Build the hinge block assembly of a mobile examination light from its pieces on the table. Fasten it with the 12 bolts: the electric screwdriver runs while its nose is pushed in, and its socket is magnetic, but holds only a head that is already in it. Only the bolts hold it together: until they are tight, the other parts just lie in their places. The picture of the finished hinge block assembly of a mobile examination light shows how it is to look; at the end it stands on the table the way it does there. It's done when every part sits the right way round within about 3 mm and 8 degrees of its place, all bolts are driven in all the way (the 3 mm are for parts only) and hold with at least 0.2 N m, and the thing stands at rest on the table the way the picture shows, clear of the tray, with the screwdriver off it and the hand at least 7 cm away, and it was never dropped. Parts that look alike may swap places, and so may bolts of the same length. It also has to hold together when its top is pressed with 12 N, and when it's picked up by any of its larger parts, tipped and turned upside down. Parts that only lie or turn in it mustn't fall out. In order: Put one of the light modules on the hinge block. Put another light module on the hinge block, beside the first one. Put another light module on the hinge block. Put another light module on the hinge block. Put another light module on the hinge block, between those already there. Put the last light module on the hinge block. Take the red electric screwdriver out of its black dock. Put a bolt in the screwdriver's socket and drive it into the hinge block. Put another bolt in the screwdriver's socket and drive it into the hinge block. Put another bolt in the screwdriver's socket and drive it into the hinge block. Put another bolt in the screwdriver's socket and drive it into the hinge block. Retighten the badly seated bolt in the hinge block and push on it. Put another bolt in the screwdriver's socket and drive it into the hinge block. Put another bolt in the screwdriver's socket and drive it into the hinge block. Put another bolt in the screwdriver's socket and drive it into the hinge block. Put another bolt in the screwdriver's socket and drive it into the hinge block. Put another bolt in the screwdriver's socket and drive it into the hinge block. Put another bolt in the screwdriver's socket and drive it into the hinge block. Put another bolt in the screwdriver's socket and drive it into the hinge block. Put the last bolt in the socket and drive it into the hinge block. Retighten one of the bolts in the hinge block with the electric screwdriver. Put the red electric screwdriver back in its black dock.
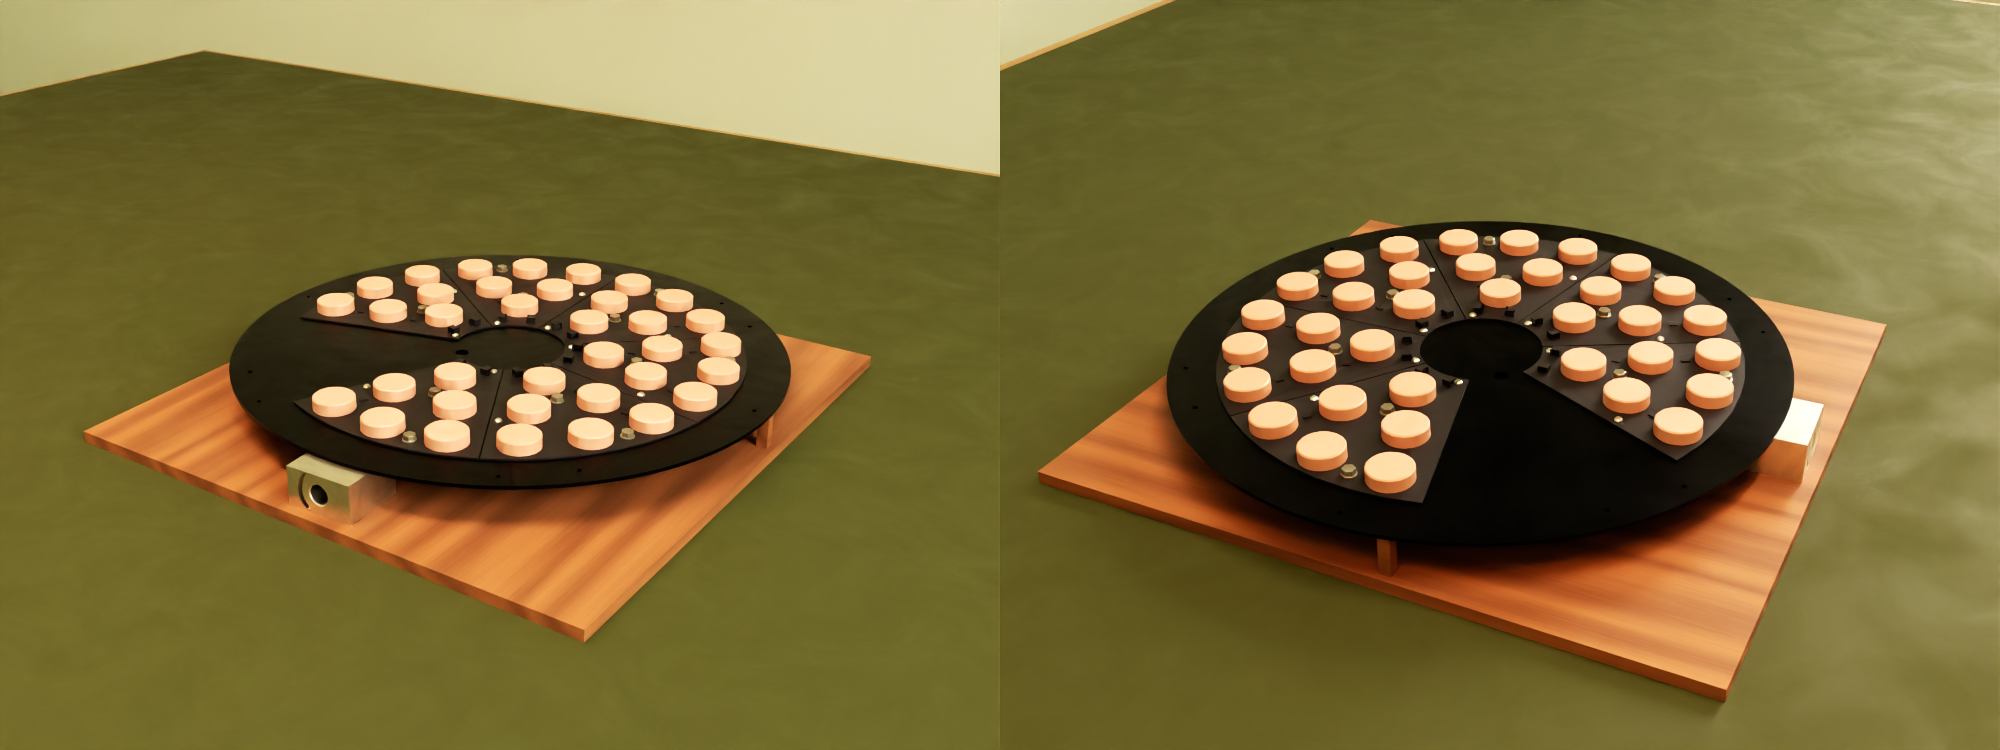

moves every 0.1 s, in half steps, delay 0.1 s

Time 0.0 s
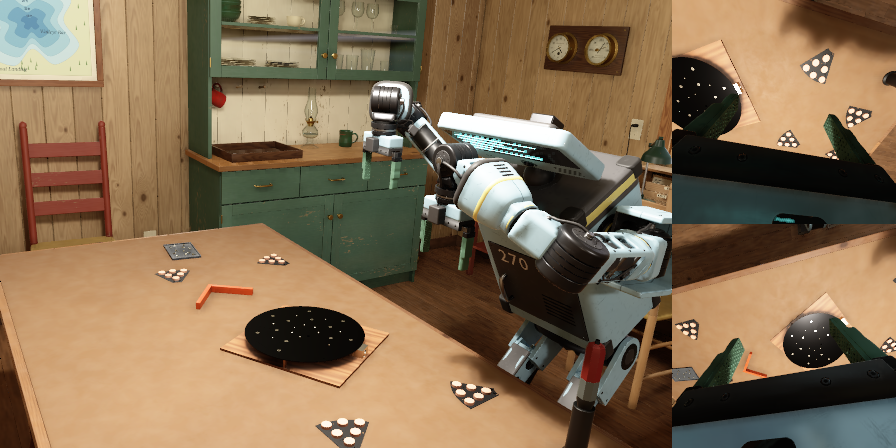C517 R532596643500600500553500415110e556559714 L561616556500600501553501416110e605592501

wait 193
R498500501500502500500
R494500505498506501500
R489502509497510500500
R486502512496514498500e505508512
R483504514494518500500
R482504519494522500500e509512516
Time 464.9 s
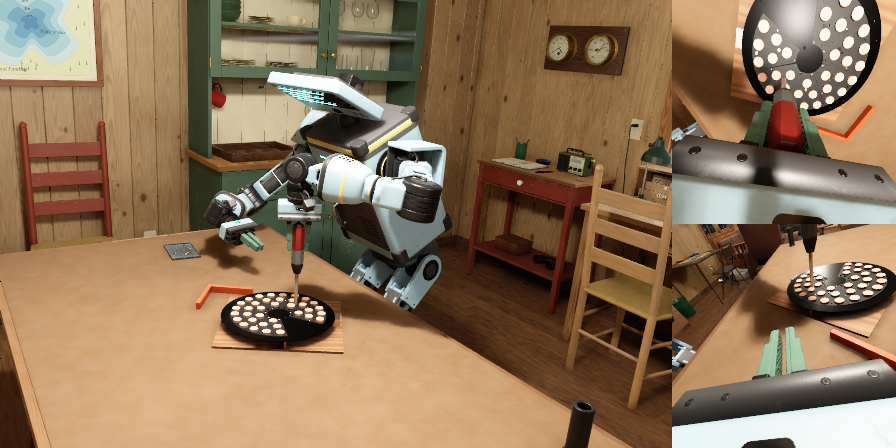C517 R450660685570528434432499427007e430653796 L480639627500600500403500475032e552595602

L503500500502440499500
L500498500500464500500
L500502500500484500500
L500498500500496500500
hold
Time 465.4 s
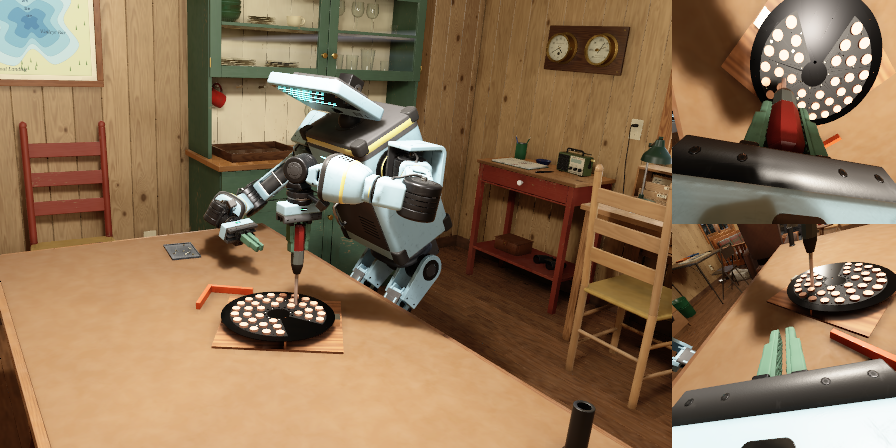C517 R450661685570529434432500427007e430653796 L480640627501600500415501447032e552595602

hold
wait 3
L500496500500512500500
L500496500500528500500
L500498500500552500500
L500498500500576500500
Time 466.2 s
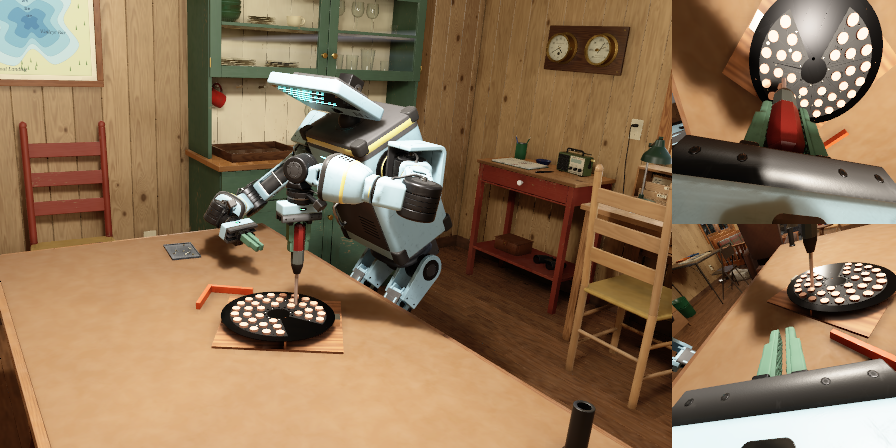C517 R450661685570529434432500427007e430653796 L480640626501600500406501467032e552595602

L500498500500590500500e500498500
L500498500500596500500
L501498502500596500500
L501498502500596500500
L500498500500596500500e500498500
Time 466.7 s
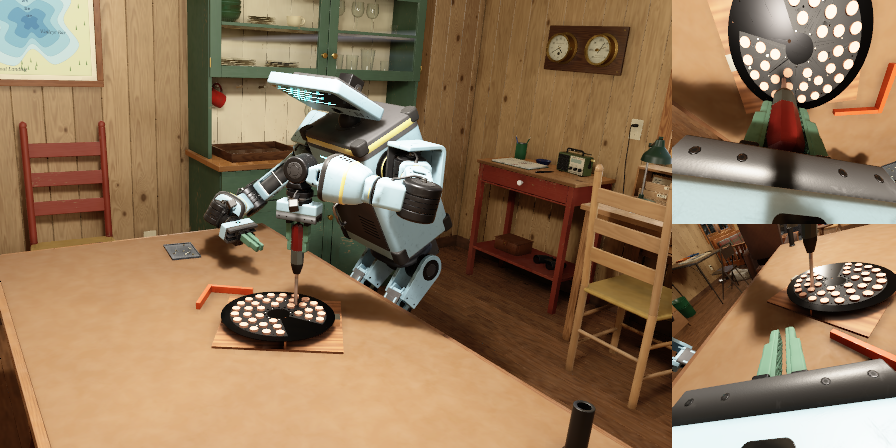C517 R450661685570529434432500427007e430653796 L480640627500600500415500553032e552596602

L500498500500598500500
L500498500500596500500
L501498502500596500500
L501498502500598500500e500498500
L500498500500598500500
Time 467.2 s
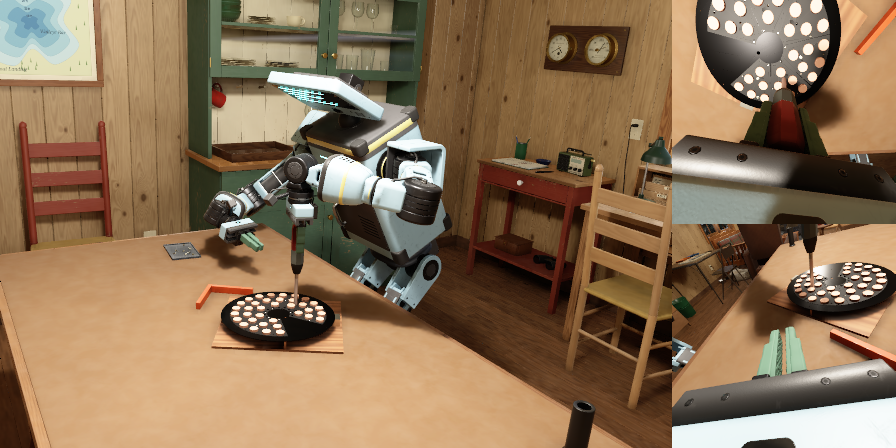C517 R450661685570529434432500427007e430653796 L480640627500600500492500600032e552596602

L500498500502596499500
L500498500500596500500
L501498502500596500500e499498498
Re497504500 L500498500500598500500
L501498502500596500500
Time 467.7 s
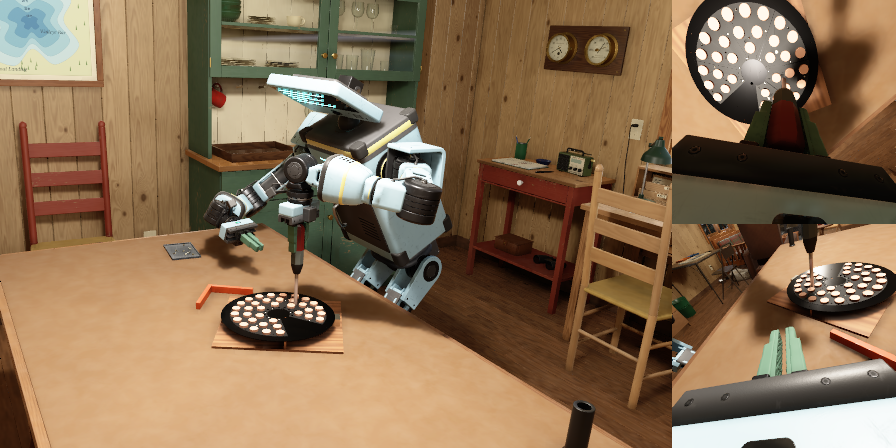C517 R451661685570529435432500427007e430654796 L480640627500600500575500567032e552596601

L500498500500596500500
L501502502500598497500
L500496500500598500500
L500498500500598500500
L500498500500596500500
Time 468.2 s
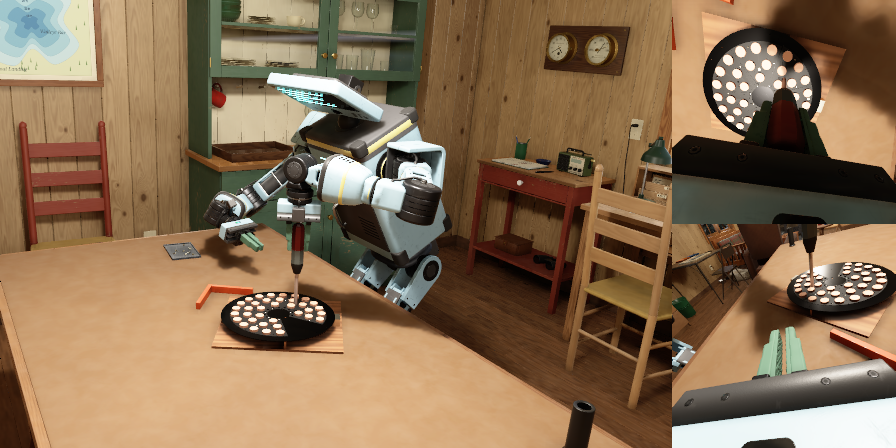C517 R450661685570529434432500427007e430653796 L480640627500600500598500480032e552597601

L501498502500596500500
L501498502500594500500e500498500
L500498500500576500500
L500496500502552499500
L500498500500530500500
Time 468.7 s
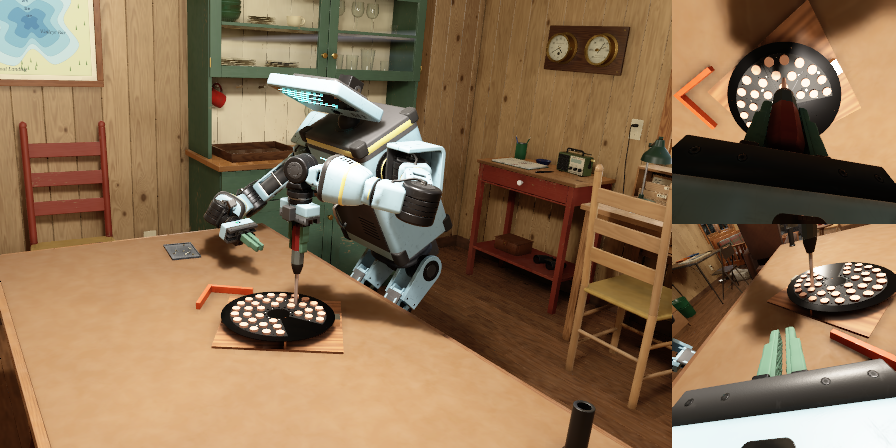C517 R450661685570529434432500427007e430653796 L481640627500600501558500418032e552597601

L500498500500512500500
hold
hold
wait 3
L501498502500496500500
L501498502500482500500
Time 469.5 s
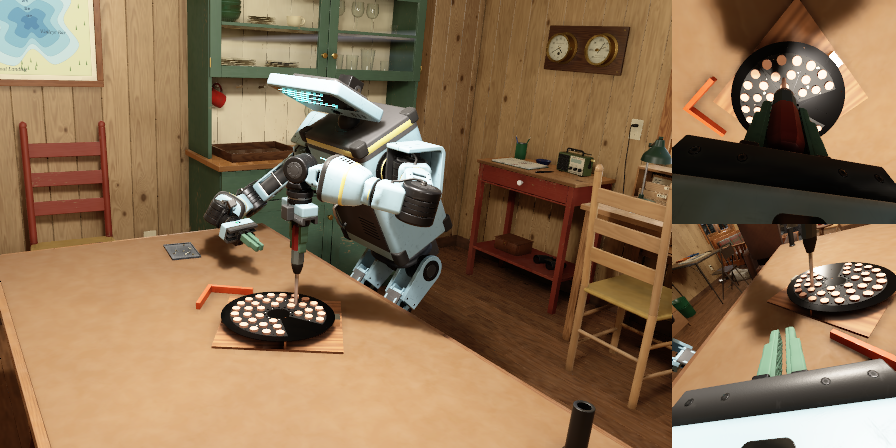C517 R450661685570529434432500427007e430653796 L481640627500600501554500416032e552597601

L500498500500464500500
L500498500500438500500
L500498500500416500500e500494500
L500498503500406500500
L501498502500404500500
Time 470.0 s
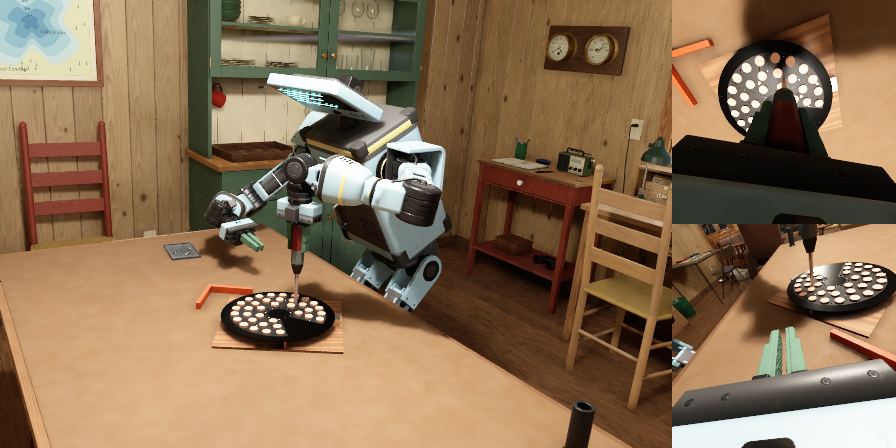C517 R450661685570529434432500427007e430654796 L480640627500600500593500464032e552597601

L500498500500404500500
L500498500502404499500e500494500
L500498500502404499500
L501498502500402500500
L500498500500402500500
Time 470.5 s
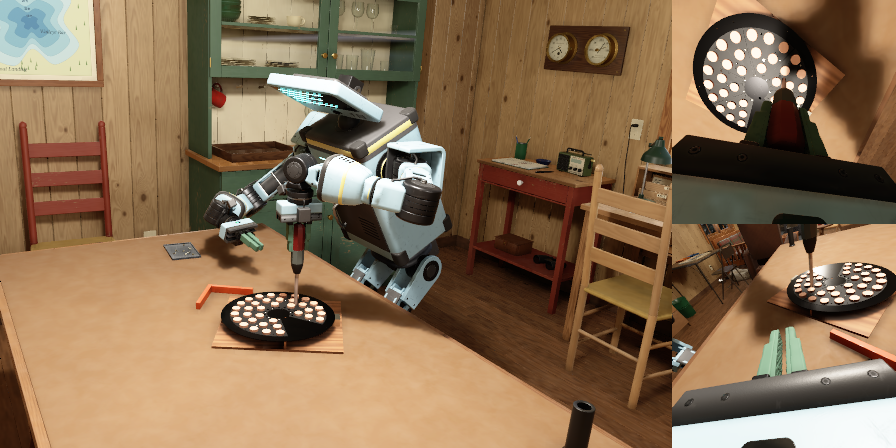C517 R450661685570529434432500427007e430653796 L480640627500600500585500553032e552596601

L500498500500404500500
L500498500500404500500e500494500
L500498500500404500500
L500498500500402500500
L500498500500402500500
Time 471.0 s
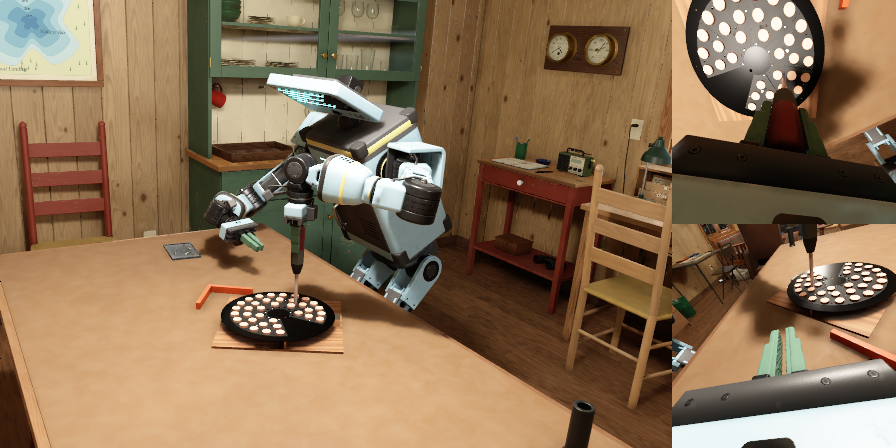C517 R450661685570529434432500427007e430654796 L480640627500600500508500600032e552596601

L500498500500404500500e500494500
L500498500500404500500
L500498500500404500500
L500498500500402500500
L500498500500402500500e501494502
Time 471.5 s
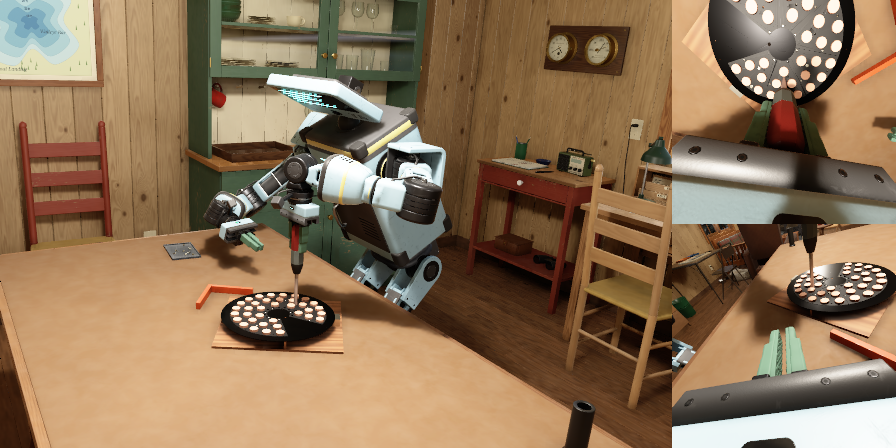C517 R450661685570529434432500427007e430654796 L480640627500600500426500567032e552596601

Re503498500 L500498500500402500500
L500498500500404500500e500494500
L503500500502404499500
L500498500500404500500
L500502500500412500500
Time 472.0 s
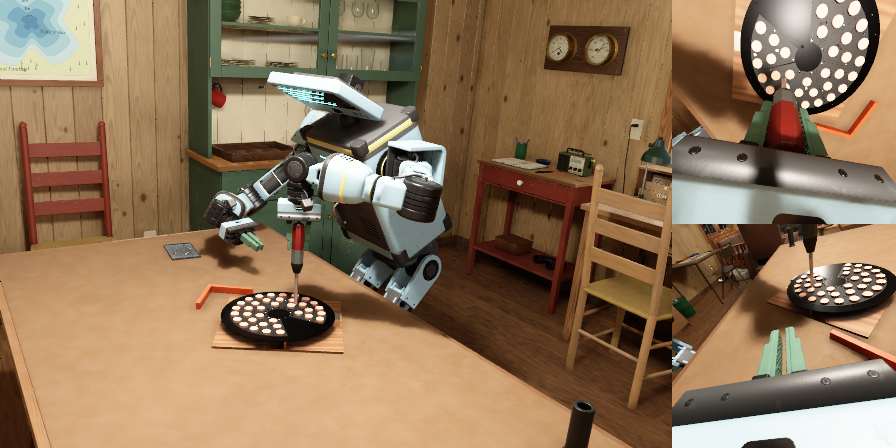C517 R450661685570529434432500427007e430653796 L481640626500600500402500480032e552595602

L500498500500434500500
L500498500500456500500e500492500
L500496500500478500500
hold
hold
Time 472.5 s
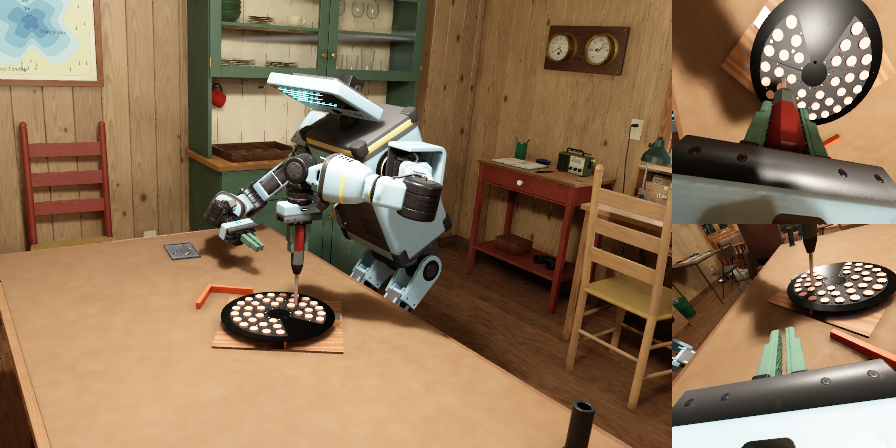C517 R450661685570529434432500427007e430653796 L481640627501600500415501447032e552594601

hold
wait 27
L501496502
hold
L500496500
L500496500
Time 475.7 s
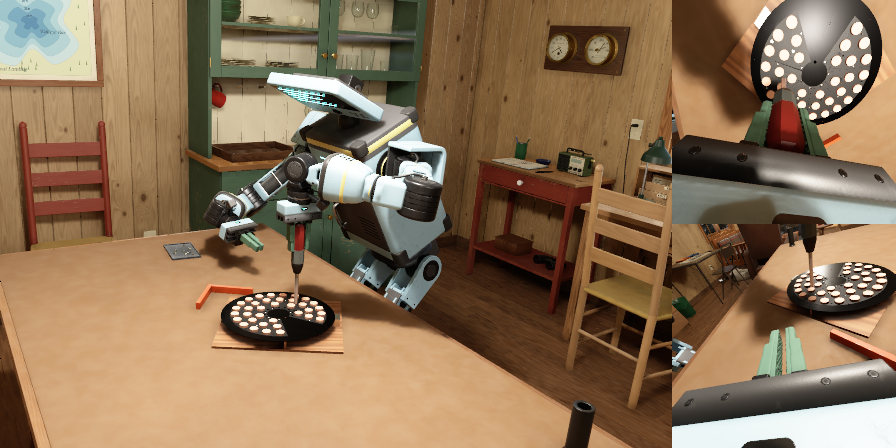C517 R450661685570529434432500427007e430653796 L481639627501600500415501447032e552594601

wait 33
R501500502503500500506 L500496500
R503502500510502499500 L500494500
R504504502520506499500 L500490500
R508506503534512499500 L500484500
R512510505547516499507 L500480500
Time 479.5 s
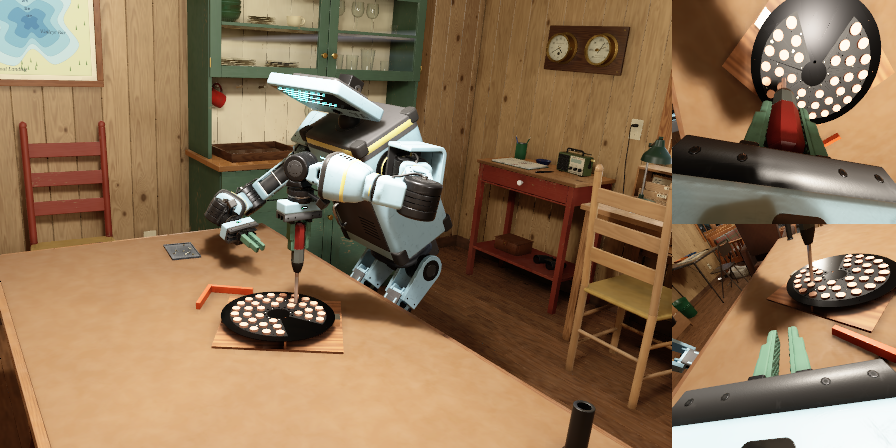C517 R451662685568536436429509430013e427650796 L481638627501600500415501447032e552593602

R514510507557522498500 L500478500
R514512509560528498507 L500478500500508500500
R514512509559532501500 L499478498500520500500
R514512509561534503507 L499482498500534500500
R512510508559538504500 L500486497500550500500
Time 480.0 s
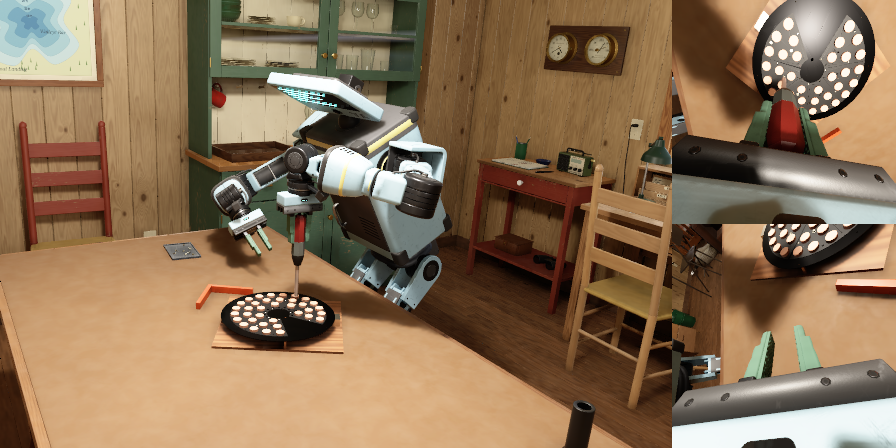C517 R455665687554567448416539463033e419638791 L480633626501600500410501456032e551592602

R512510511556542507506 L500490494500562500500
R512508511553546509500 L500492494500568500500
R512508511550548512507 L500492494500572500500
R512506511544548514500 L499492496500572500500e500494500
R512506511544552517507 L499492496500572500500
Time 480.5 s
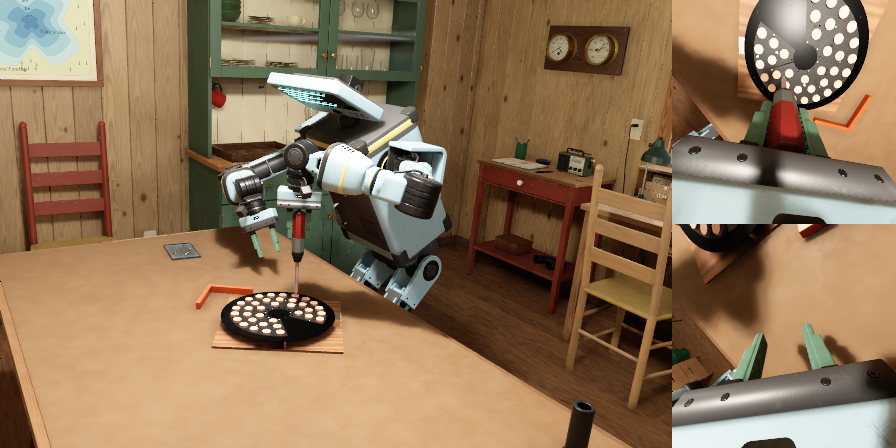C517 R458667690531591471410537521047e416630776 L480631625501600500401501517032e551592602

R511506512541554520500 L499492496500574500500
R509504511535550522505 L499492493500574500500
R508504509528544520500 L499492493500572500500
R508504506522536516500 L499492496500574500500
R505502506513524512500e506482468 L499492496500574500500e503496500
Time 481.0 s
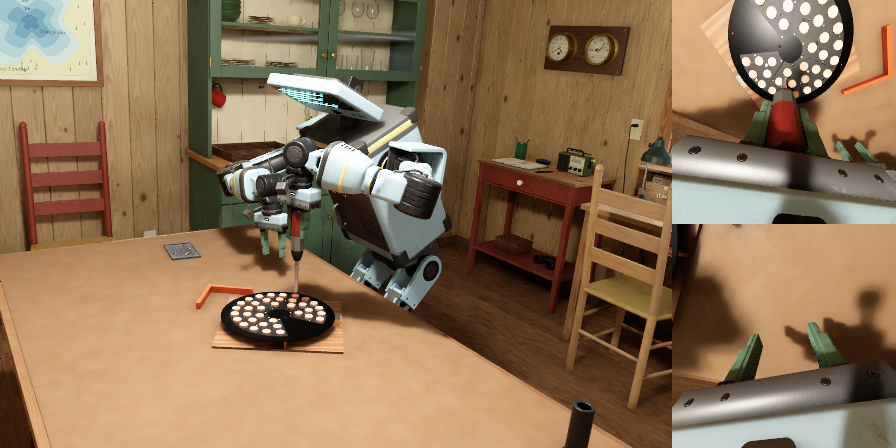C517 R461669693505600495427507568059e419626760 L480629623501600500435501576032e551593602

R503500503508514509500 L500492494500574500500
L500492494501572502500
R501500502500500500504 L500492494501572502500
L500492494500574500500
R500500500500500500497 L499492496500570500500
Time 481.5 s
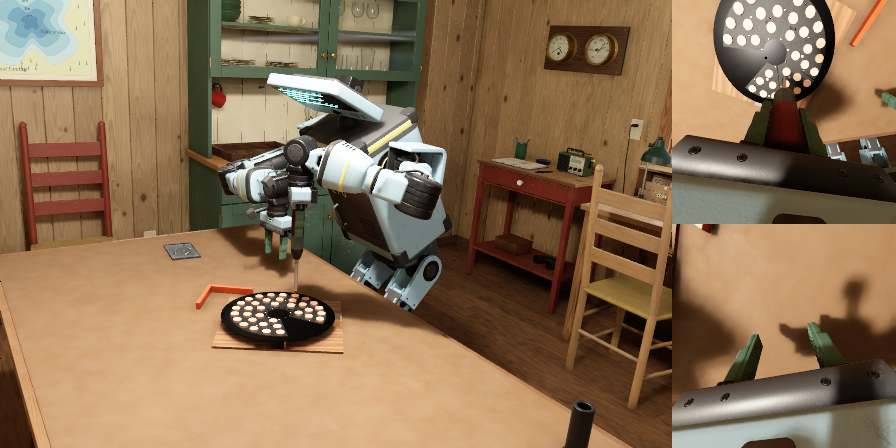C517 R462669693500600499433500574063e420624758 L480627622500600500500500600032e551593602

L499494496500562500500e500494500
Re500494500 L500494497500548500500
L500494497500532500500
L499496498500520500500
hold
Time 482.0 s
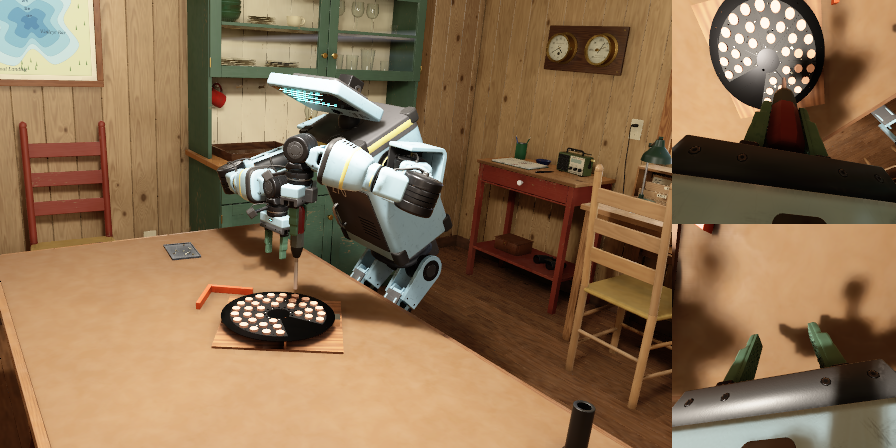C517 R462669693500600499433500574060e420623758 L480626621500600500545500590032e551591602

hold
hold
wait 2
B500502500
B501506500
B502511500
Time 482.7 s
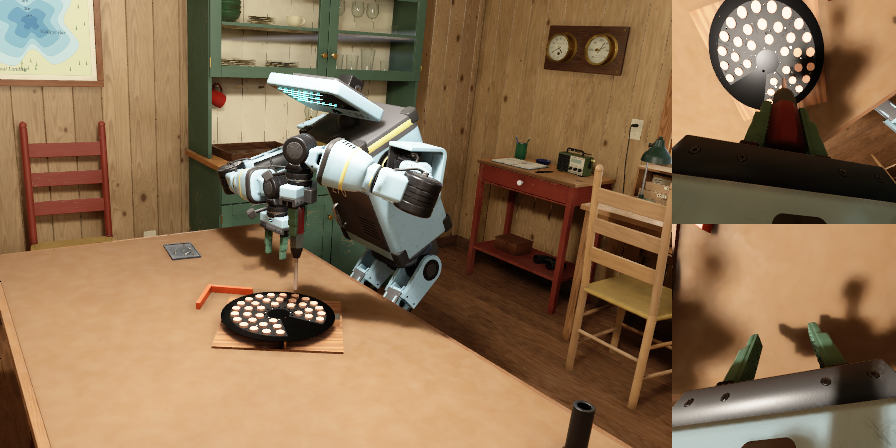C517 R462669693500600499433500574060e420623757 L480626621501600500546500589032e551591601

B502515500
B502519500
B503523500
B504526500
B504529500
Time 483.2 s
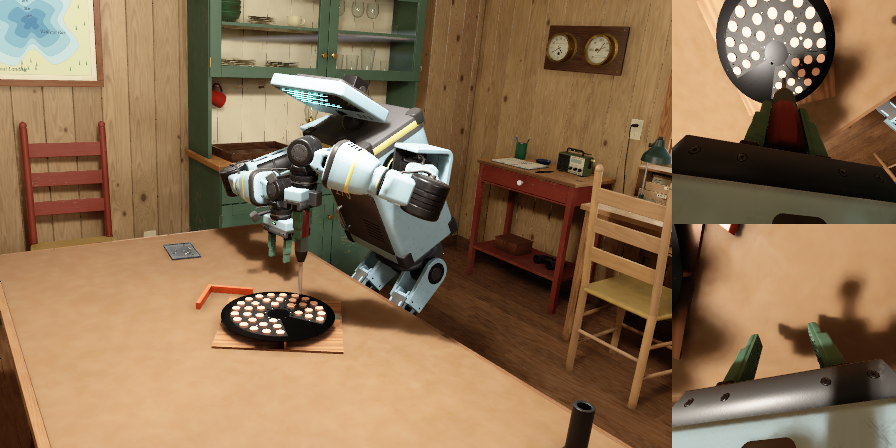C517 R466669684500600499433500574060e425623746 L484626611501600500546500589032e556591590

B504531500
B505533500
B505535500
B505537500
B505537500
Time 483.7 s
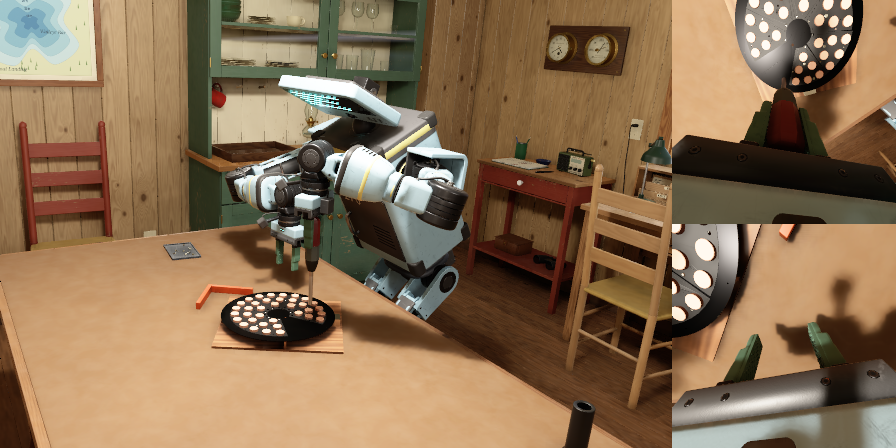C517 R473669667500600499433500574060e433623729 L492626594501600500546500589032e564591573

B505537500
B505537499
B505536499
B505534500
B505532500
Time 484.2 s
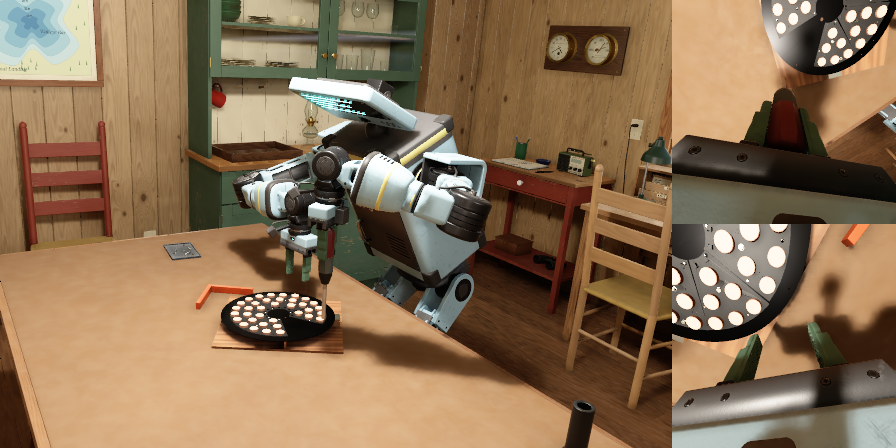C517 R482669648500600500433500574060e441623711 L500626575500600500546499589032e572591555

B504530500
B504527500
B503524500
B503521500
B502517500
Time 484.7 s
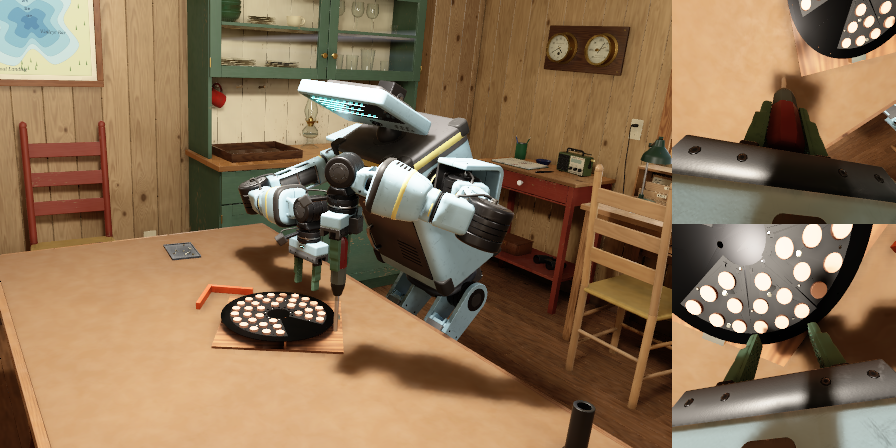C517 R488669634500600500433500574060e447623697 L506627561500600500546499589032e578591541

B502512500
B501508500
hold
hold
hold
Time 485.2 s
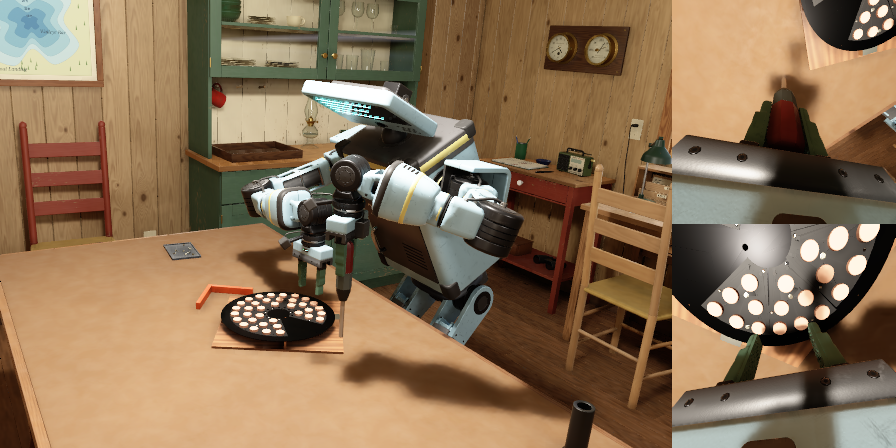C517 R490669629500600500433500574060e448623694 L508627557500600500546499589032e580591538

hold
hold
hold
hold
hold
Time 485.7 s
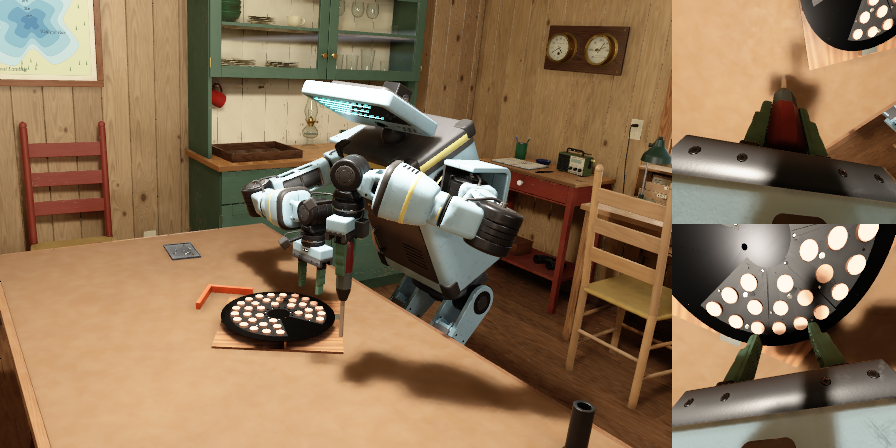C517 R490669630500600499433500574060e448623694 L508626557500600500546499589032e580591538

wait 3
R500502500
R500508500
R500516500
R500524500
R500524500
R499518498
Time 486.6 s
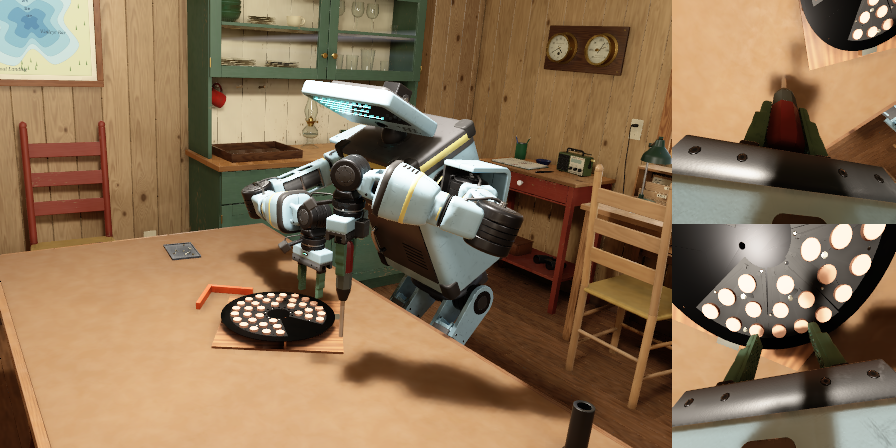C517 R490673630500600500433500574060e449626695 L508626557501600500546499589032e580591538

R499512498
hold
hold
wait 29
R500500500500500500505
R498498501500496500500
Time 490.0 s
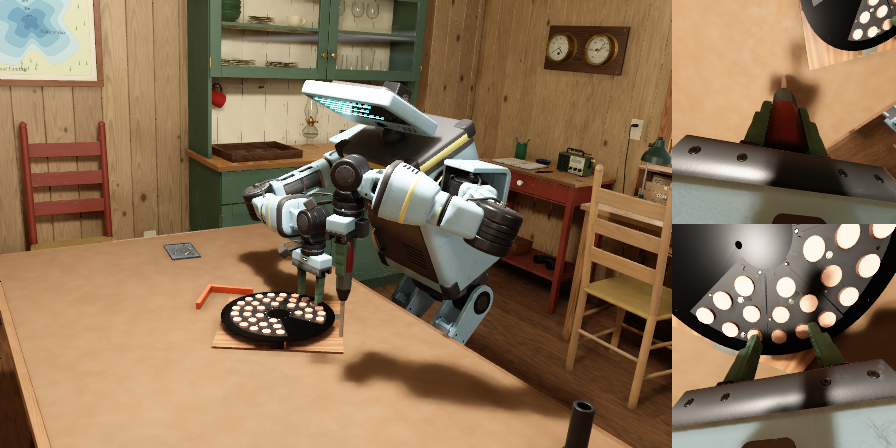C517 R490675629500600499433500574060e449626695 L508626557501600500546499589032e580591538

R497492503500492500509
R488488505500480500500
R480486504500464500511
R471490507500448500500
R464496510502434499511
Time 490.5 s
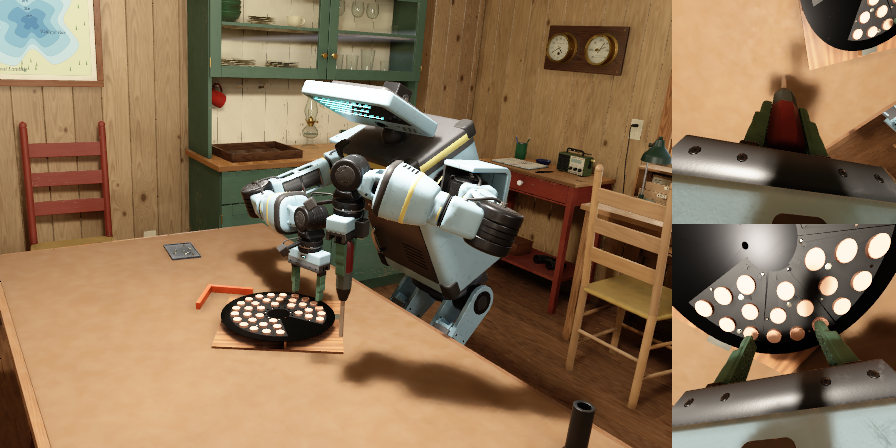C517 R487672630500600499419500558080e447623697 L508626557500600500546499589032e580591538

R461500513502428499500
R460500511500426500511
R461502510500426500500
R461502510500426500507
R467504510499434498500
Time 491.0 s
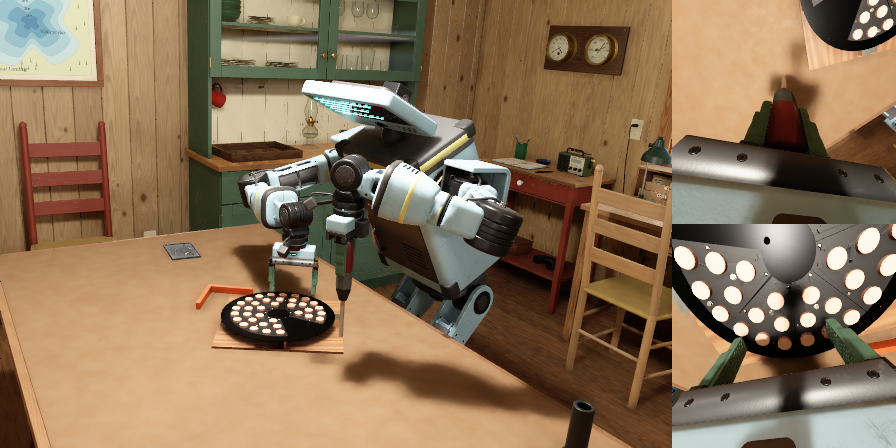C517 R476673633500600500400500494108e443618704 L508626557500600500546499589032e580591538

R473508508500448500500
R481510506500466500500
R489510502500480500500
R496508501
R500504500500498500500
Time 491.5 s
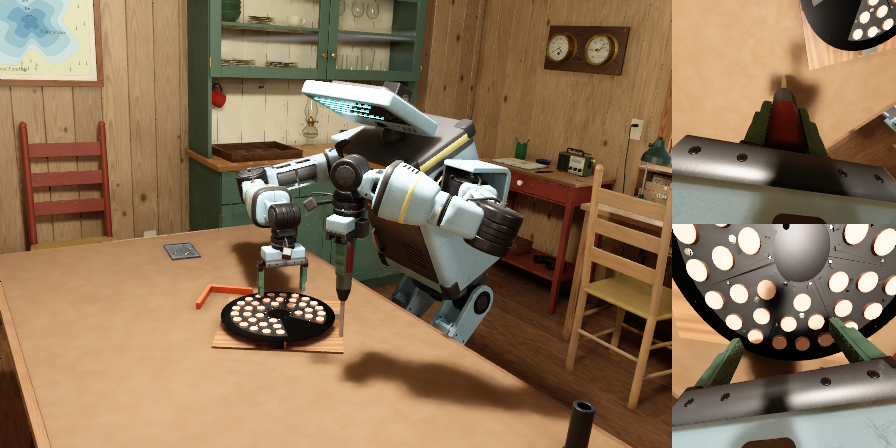C517 R470675635500600500409500458109e442617707 L508626557501600500546499589032e580591538

hold
hold
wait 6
R500502500
R500506500
R500510500
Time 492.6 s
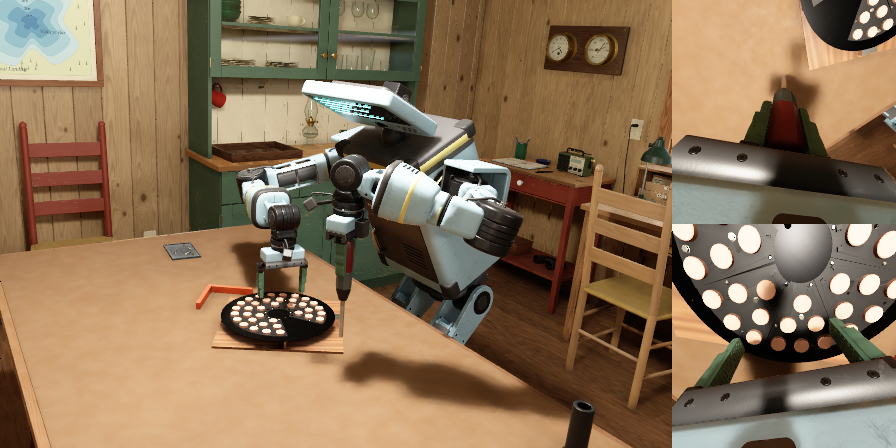C517 R470676635500600500409500458109e442618707 L508626557500600500546499589032e580591538

R500510500
R500508500
R500508500
R500508500
R500506500
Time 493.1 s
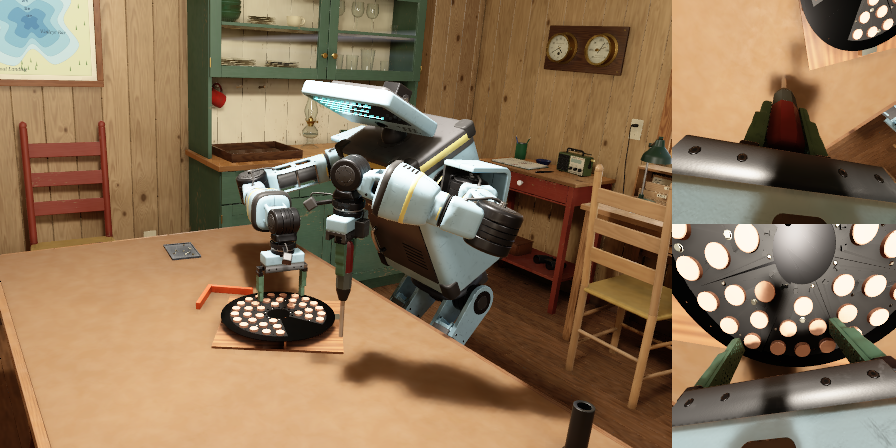C517 R470678635500600500409500458109e442619707 L508626557501600500546499589032e580591538

R500504500
R500504500
hold
hold
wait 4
R500500500498498501492
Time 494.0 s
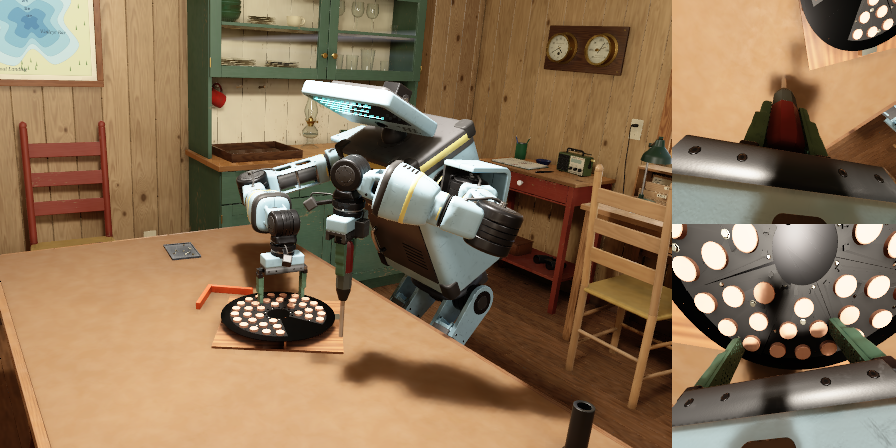C517 R470679635500600500409500458109e443619707 L508626557501600500546499589032e580591538

hold
R498500501500500500500
hold
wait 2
R498500501500500500485
hold
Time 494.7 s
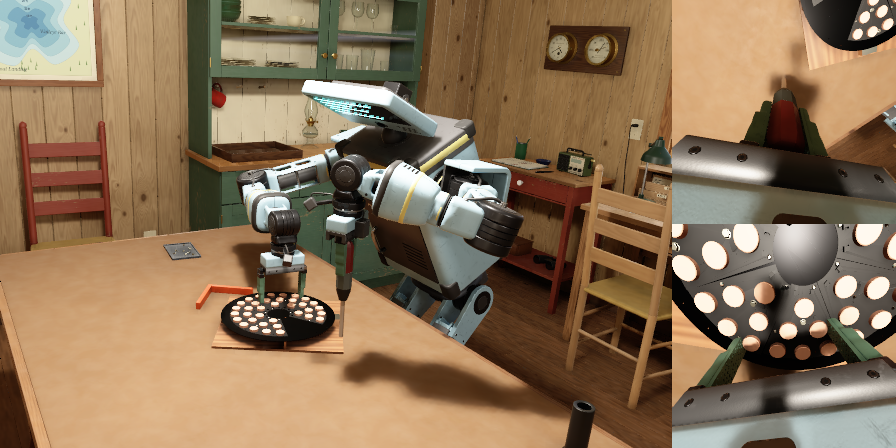C517 R470679635500600499410500457104e442619707 L508626557500600500546499589032e580591538

hold
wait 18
R501500502
hold
hold
hold
